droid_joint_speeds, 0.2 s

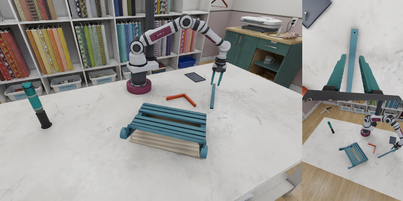R joints -64 57 68 -18 65 91, 227 462 47, 0 0 -100, 71 71 0, 32. Camera 926 -336 564, -75 35 -56, 42 91 0

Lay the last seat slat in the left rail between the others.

[-0.01, 0.11, -0.03, 0.03, -0.10, 0.04, 0.63]
